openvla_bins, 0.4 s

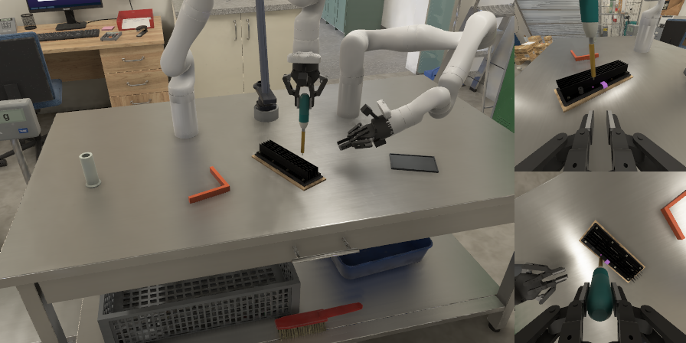R 143 -214 1312, 3 84 54, -98 -7 17, 31. L 288 -93 1419, -90 39 21, -4 -54 84, 18. Camera 778, -2 -84 -54

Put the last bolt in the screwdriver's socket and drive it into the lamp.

128 130 129 128 128 128 0 126 129 126 129 128 130 18
